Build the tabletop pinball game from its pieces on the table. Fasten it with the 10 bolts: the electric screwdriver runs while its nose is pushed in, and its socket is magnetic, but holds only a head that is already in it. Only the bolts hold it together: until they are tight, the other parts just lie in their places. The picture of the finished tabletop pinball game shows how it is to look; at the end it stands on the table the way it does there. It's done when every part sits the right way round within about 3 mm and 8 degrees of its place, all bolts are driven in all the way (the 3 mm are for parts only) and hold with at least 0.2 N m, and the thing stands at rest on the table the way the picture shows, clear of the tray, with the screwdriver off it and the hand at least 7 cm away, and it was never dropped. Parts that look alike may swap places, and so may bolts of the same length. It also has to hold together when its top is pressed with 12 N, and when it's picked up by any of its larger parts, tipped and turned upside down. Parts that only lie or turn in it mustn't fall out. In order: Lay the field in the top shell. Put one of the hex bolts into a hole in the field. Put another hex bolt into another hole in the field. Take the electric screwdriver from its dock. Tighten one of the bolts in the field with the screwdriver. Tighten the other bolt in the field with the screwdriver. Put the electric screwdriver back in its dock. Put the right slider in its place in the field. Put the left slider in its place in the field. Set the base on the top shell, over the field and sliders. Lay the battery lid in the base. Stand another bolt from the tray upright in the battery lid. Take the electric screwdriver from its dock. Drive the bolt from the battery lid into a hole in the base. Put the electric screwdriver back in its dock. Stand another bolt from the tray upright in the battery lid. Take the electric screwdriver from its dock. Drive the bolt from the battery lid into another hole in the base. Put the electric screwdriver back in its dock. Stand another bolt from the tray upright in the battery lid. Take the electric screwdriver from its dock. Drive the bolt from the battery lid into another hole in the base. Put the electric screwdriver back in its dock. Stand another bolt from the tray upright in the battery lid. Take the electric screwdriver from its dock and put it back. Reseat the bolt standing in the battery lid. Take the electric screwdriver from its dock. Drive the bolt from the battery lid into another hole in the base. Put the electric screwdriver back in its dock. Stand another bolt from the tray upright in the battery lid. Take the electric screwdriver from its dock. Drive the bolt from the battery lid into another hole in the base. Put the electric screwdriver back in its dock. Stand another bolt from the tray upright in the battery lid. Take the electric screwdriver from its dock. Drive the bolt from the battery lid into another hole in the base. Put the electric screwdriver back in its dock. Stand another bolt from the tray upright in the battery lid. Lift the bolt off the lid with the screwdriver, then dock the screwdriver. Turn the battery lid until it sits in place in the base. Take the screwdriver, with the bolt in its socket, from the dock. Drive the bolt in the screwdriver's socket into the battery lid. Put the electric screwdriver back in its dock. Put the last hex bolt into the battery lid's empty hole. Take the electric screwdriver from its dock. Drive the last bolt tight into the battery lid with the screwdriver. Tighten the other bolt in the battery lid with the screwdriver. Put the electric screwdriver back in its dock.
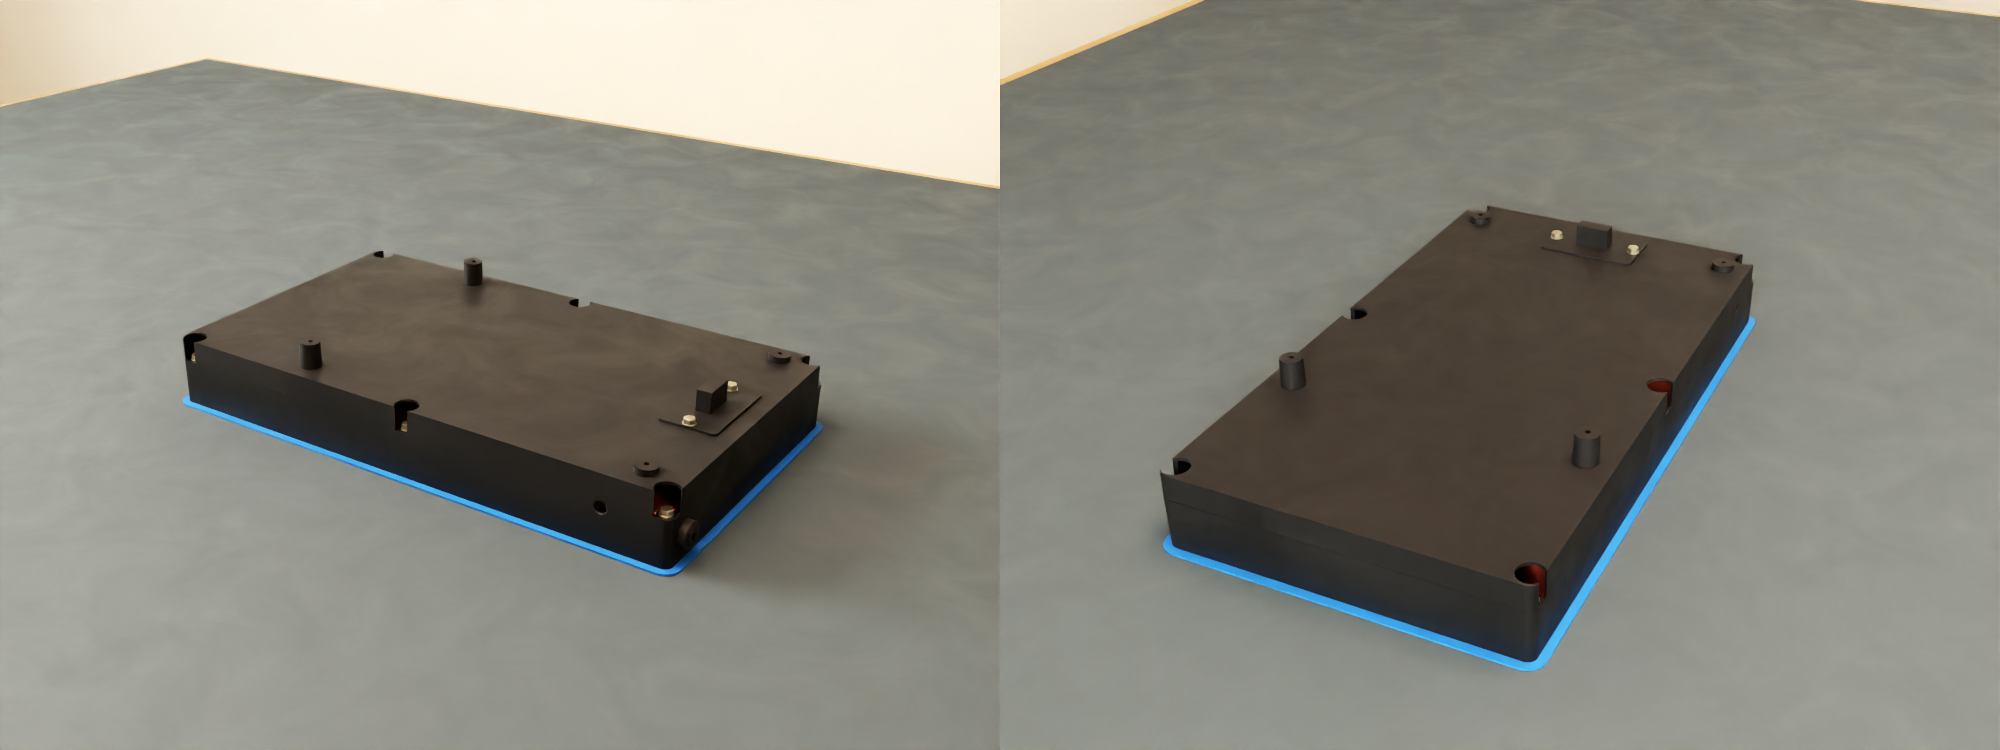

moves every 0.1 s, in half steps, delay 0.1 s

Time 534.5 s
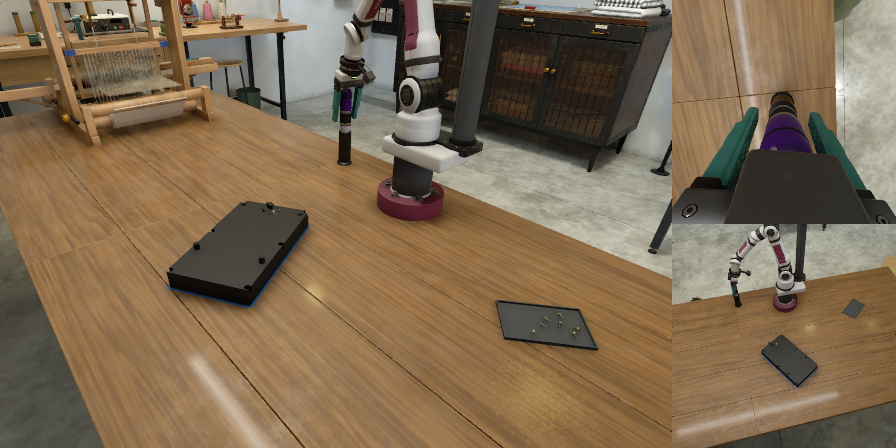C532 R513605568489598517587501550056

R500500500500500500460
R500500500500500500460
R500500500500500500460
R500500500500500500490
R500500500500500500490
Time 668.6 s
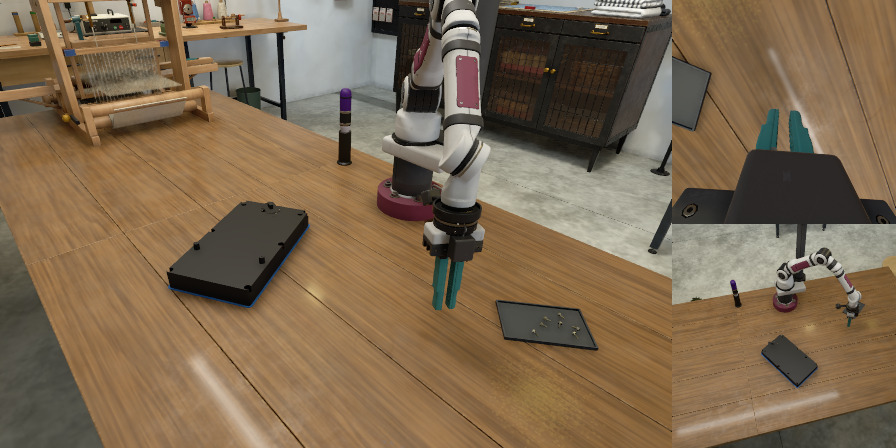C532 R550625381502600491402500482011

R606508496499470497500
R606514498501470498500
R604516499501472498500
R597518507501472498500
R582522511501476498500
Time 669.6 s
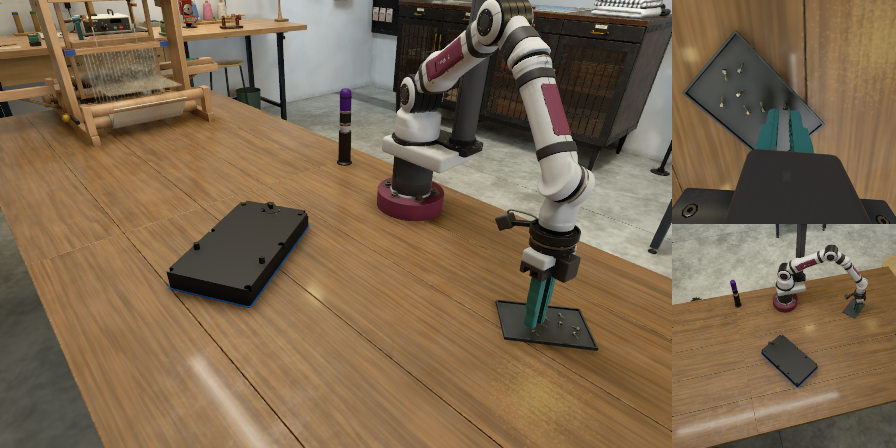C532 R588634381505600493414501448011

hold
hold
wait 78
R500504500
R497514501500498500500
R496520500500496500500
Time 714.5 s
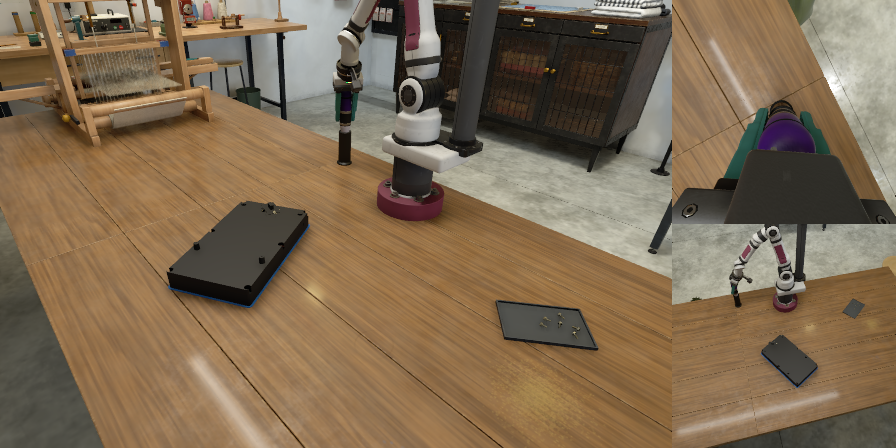C532 R514605568495595531599501513034

R499486502
R499468502
R500442500
R500424500
R502418501
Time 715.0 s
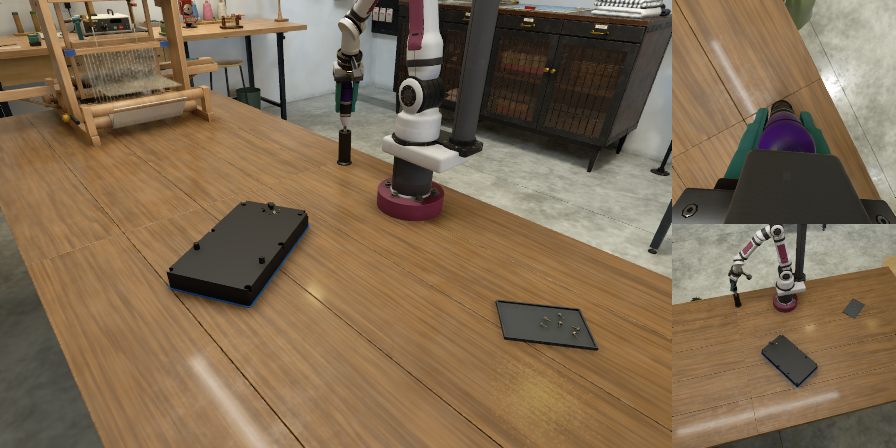C532 R514596568495595531599501513034

R501420503
R498428504
R495434502500498500500
R486442493500490500500
R474456480500478500500
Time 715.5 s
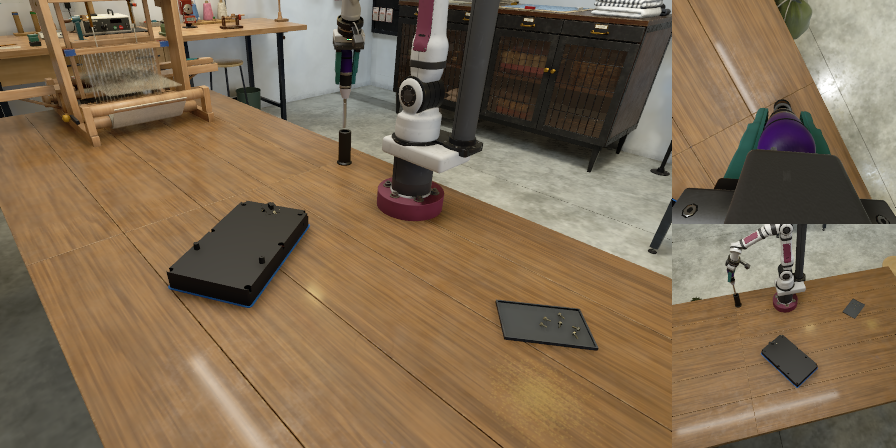C532 R513576568494595530599502515034

R456476459501460498500
R442496439500442500500
R437508430499434502500
R437510425497432501500
R437508421497432501500
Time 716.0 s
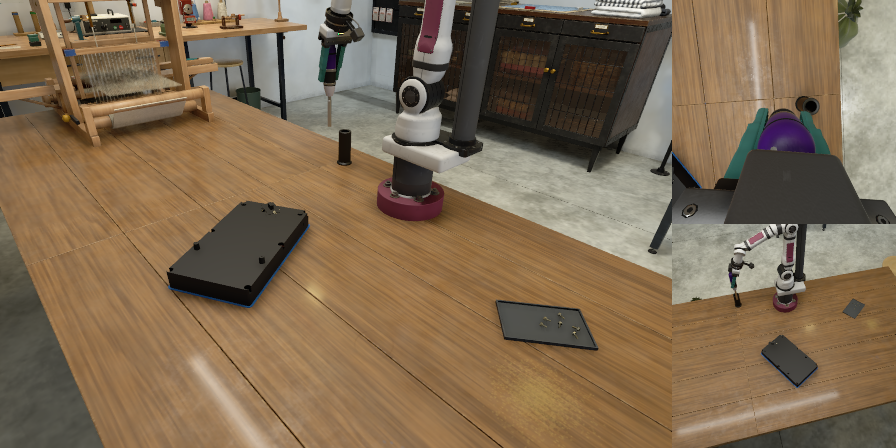C532 R499573554482595525582500557034

R439508417497432501500
R445510415499432502500
R446514412499432502500
R447514410497432501500
R453510408497432501500
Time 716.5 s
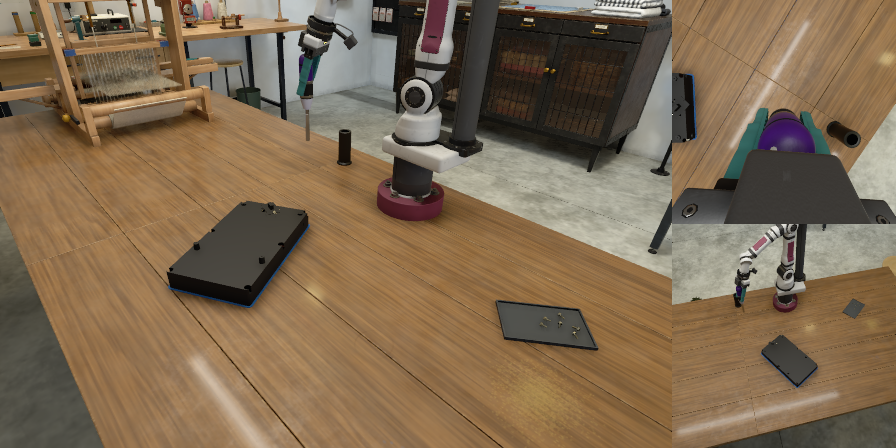C532 R483576532471595510532500595034

R457508404497432501500
R463510400497432501500
R469512399497432501500
R472514398497432501500
R476512398497432501500
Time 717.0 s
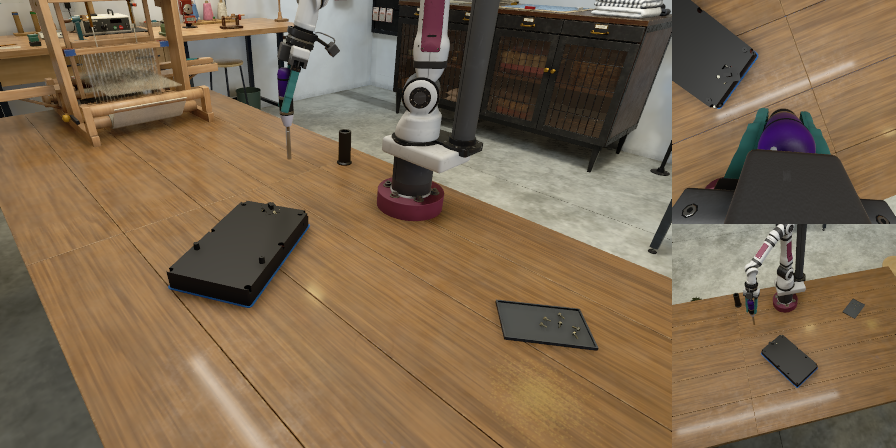C532 R472580506471595491470500595034

R482512399497432501500
R488508397497432501500
R491508399497432501500
R497508404496436500500
R503512416496444500500
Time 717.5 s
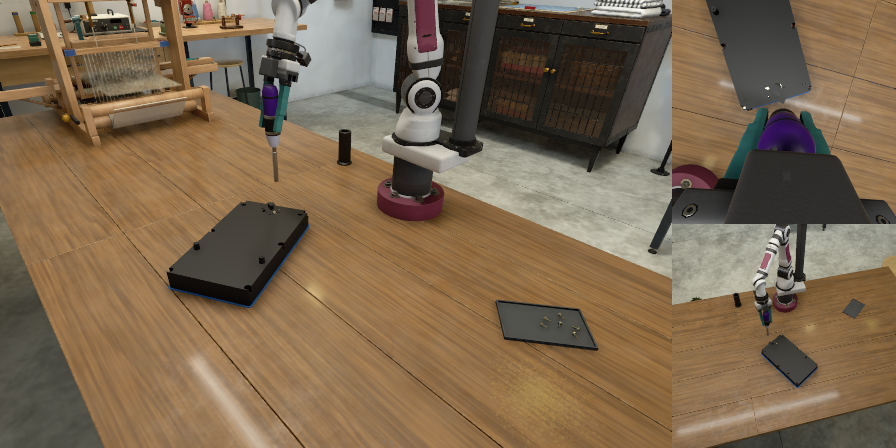C532 R467583478483595475419501559034

R502520443497462501500
R500524469497478501500
R500516487
R501506498500498500500
hold
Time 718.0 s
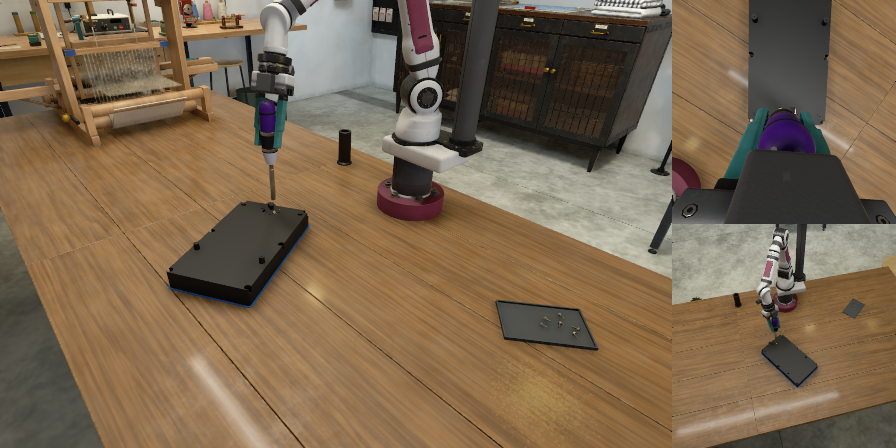C532 R468588467489595470407501537034

R500498500
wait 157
R500500500
R499512497
R499524493
R500528496
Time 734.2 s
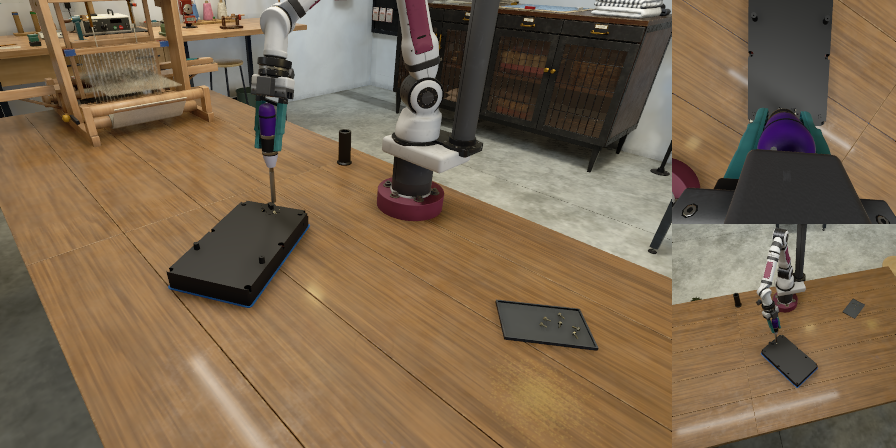C532 R467590466490595470407501537034

R503524499
R502514501
R499506502
R499504502
R499506502
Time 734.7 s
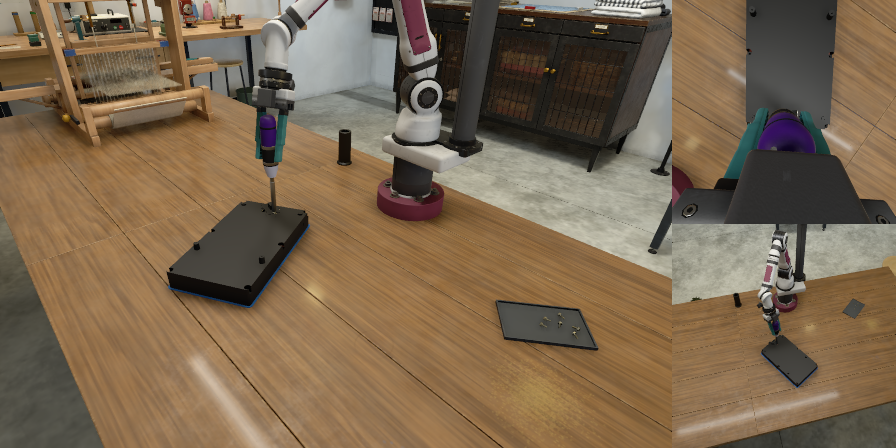C532 R467595466490595470407501537034

hold
hold
hold
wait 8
R500502500502498501500
R503502499502478501500
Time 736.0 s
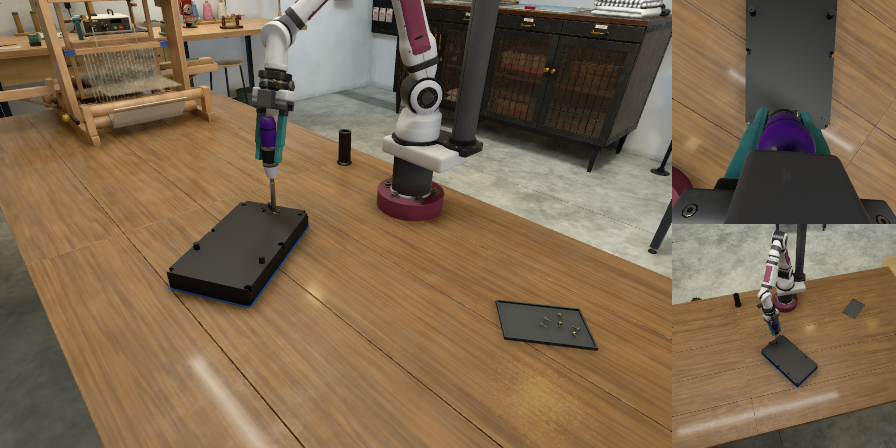C532 R467596466490595470407502537034

R504502500500456500500
R504502500500448500500
R504502500502450501500
R500500500500486500500
R496498498500530500500
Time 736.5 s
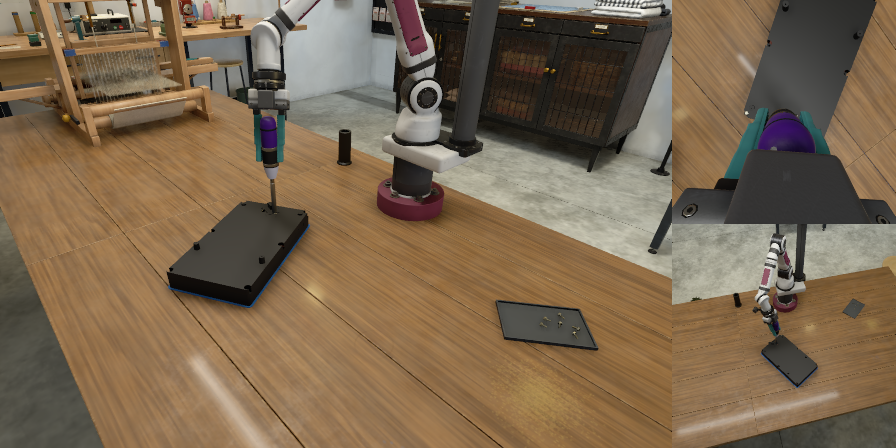C532 R468596465500595469400501502034

R496498500500552500500
R497498501500556500500
R497498501500554500500
R495500502500554500500
R496500503500554500500
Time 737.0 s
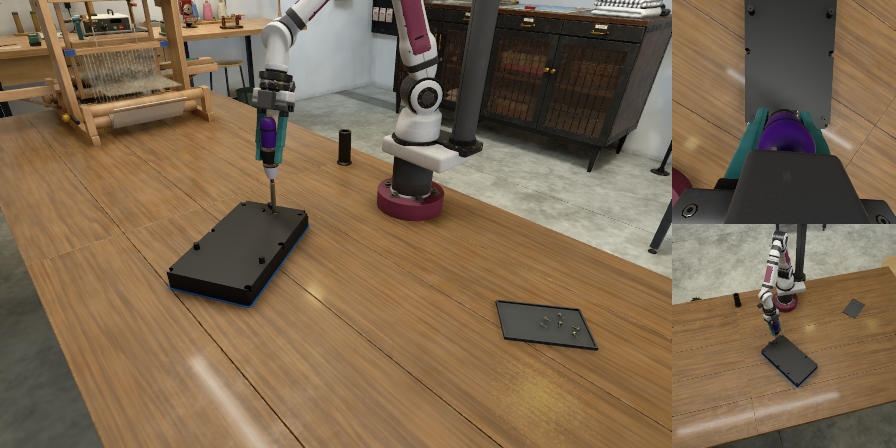C532 R467596466488595471409501542034

R497500501500550500500
R500500500498514499500
R504500500498470499500
R505500498500448500500
R504502497500448500500
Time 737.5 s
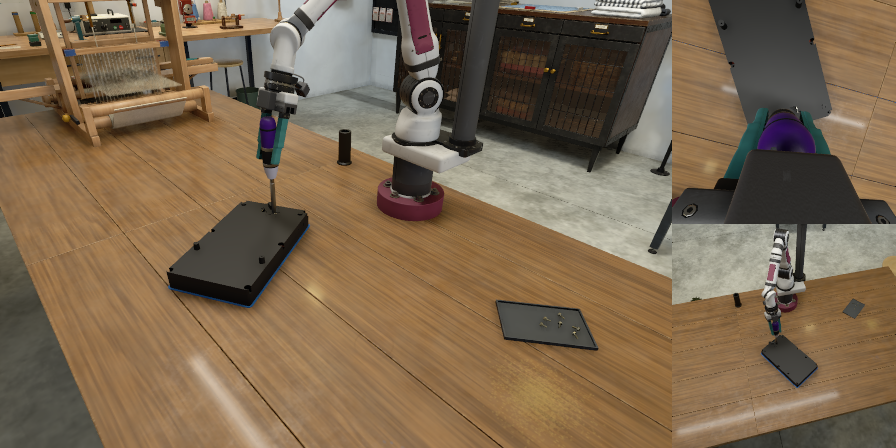C532 R467596466482595474420501559034

R501500498500466500500
R501502498
R500500500
hold
R500500500
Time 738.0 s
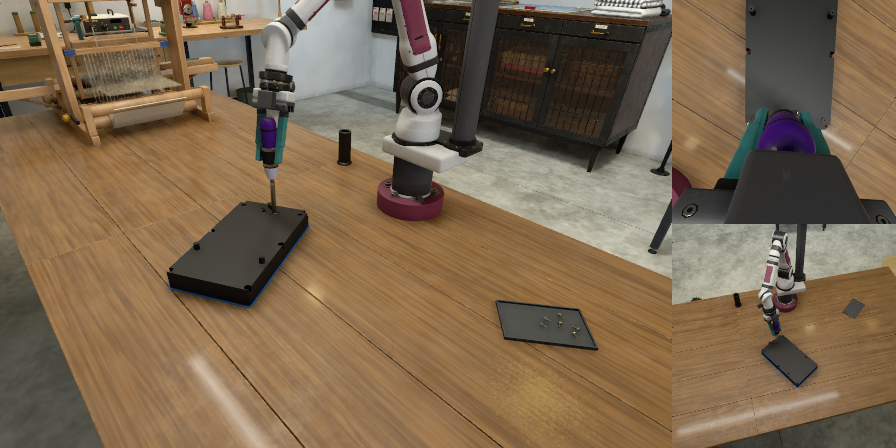C532 R468596466489595470407501537034

hold
hold
hold
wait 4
R500496500
R499488502
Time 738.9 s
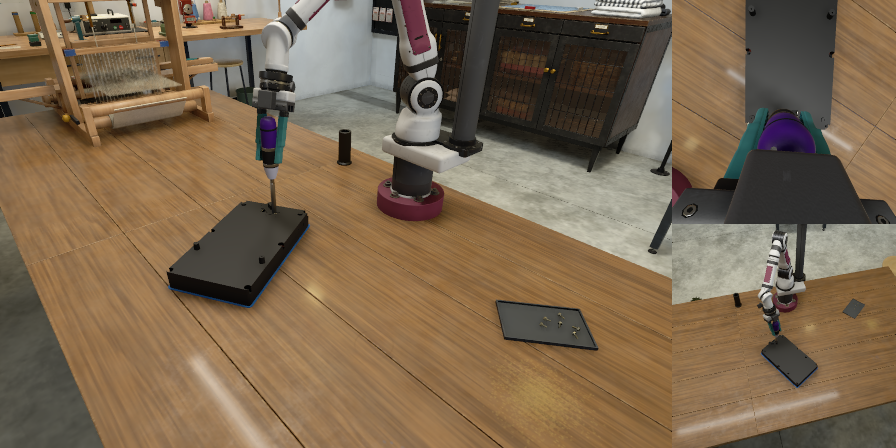C532 R468596466489595470407501537034

R499480502
R500474500
R500470500
R499468502
R499476502
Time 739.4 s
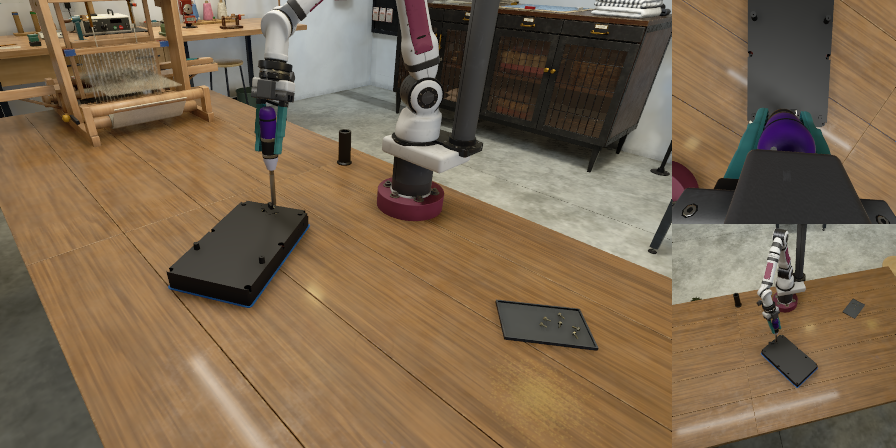C532 R468590466489595470407501537034

hold
hold
hold
hold
hold
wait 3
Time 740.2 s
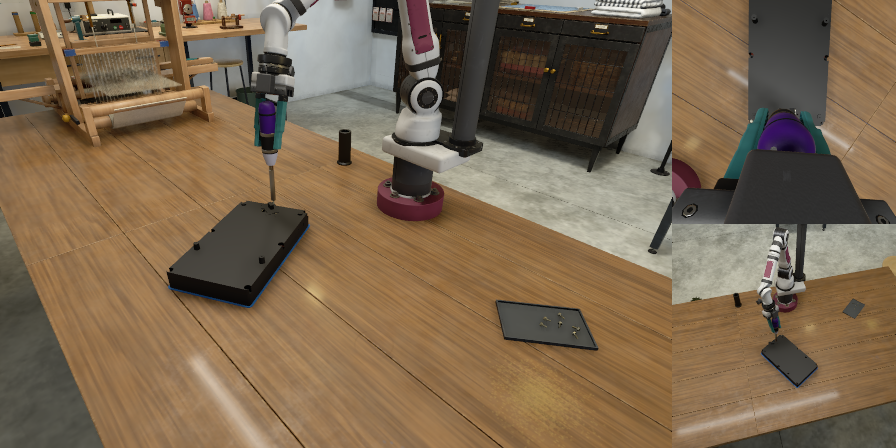C532 R467588466489595470407501537034

hold
hold
hold
hold
hold
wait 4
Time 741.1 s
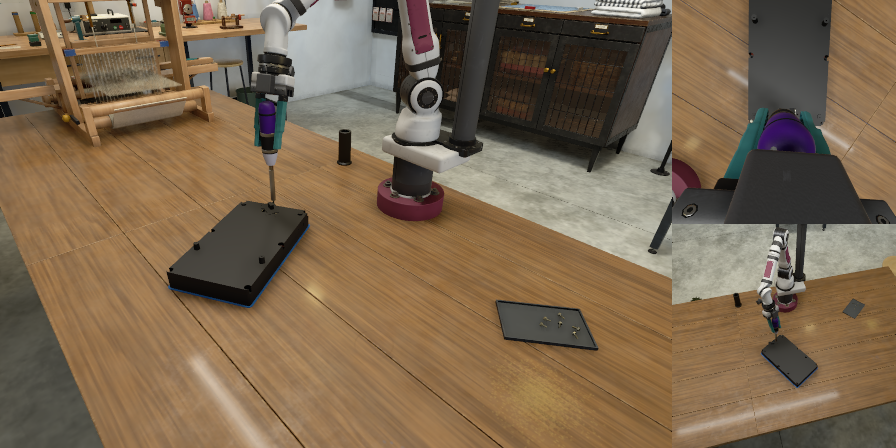C532 R467588466489595470407501537034

hold
hold
hold
hold
hold
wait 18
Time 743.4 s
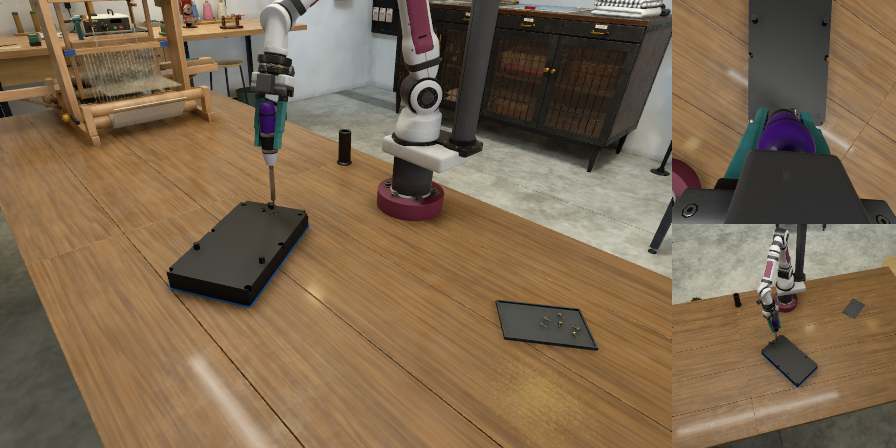C532 R467588466489595470407501537034

hold
hold
hold
hold
hold
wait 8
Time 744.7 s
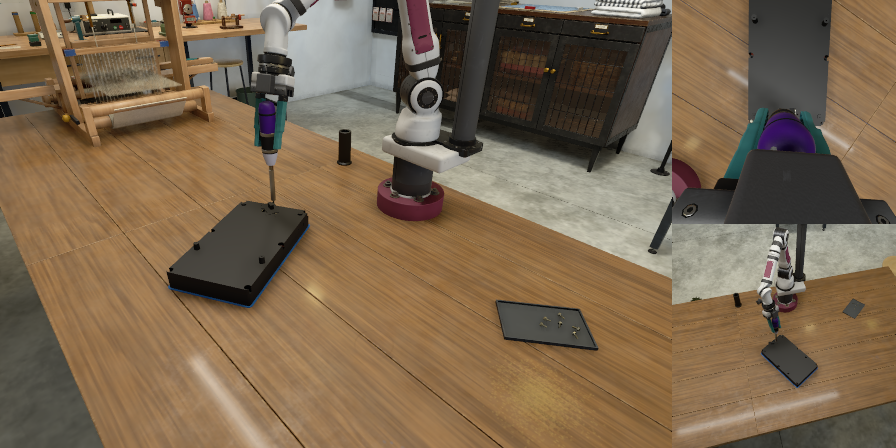C532 R467588466489595470407501537034

hold
hold
hold
hold
hold
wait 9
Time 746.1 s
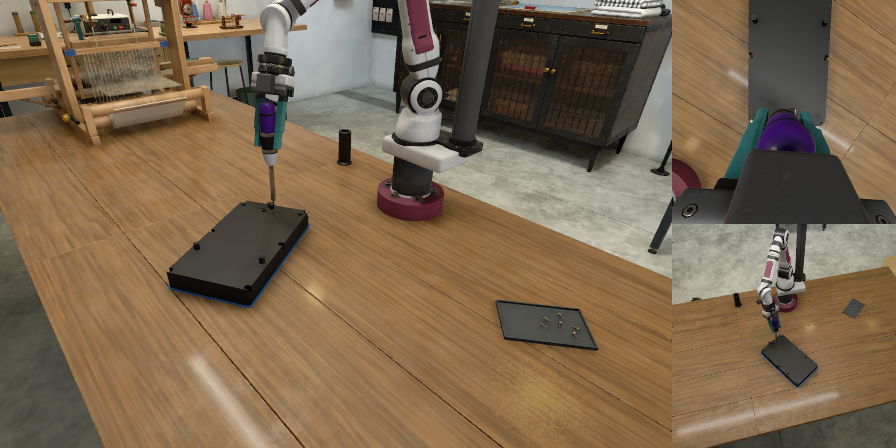C532 R467588466489595470407501537034

hold
hold
hold
hold
hold
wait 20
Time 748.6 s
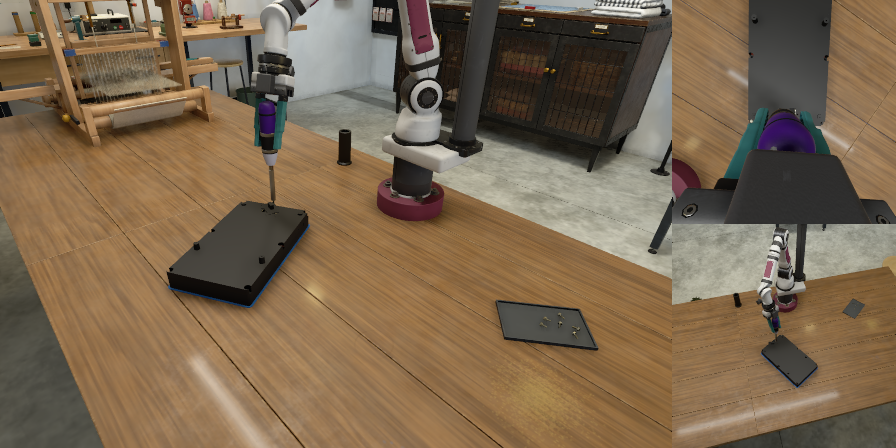C532 R467588466489595470407501537034

hold
hold
hold
hold
hold
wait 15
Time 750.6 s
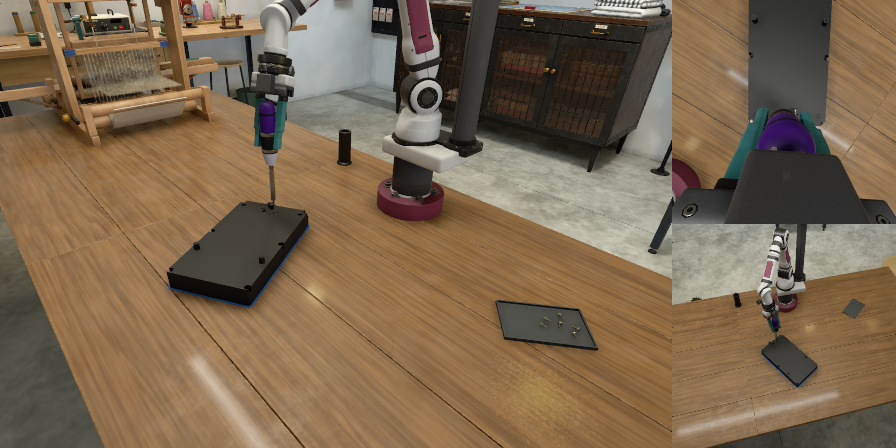C532 R467588466489595470407501537034

hold
hold
hold
hold
hold
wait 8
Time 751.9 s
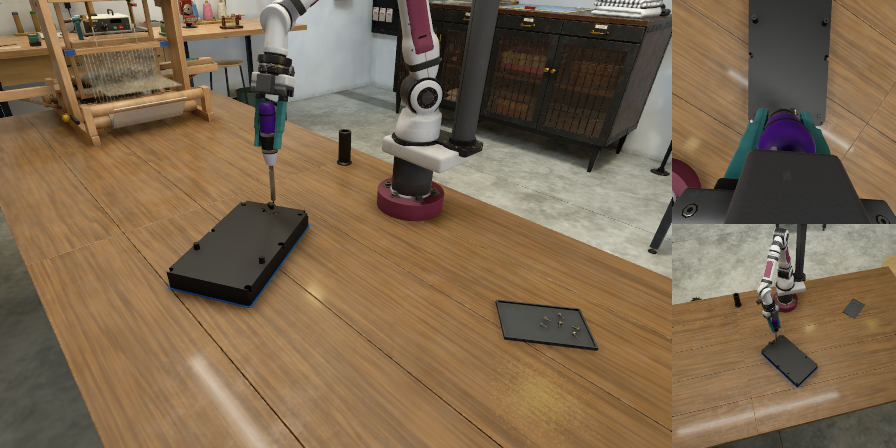C532 R467588466489595470407501537034

hold
hold
hold
hold
hold
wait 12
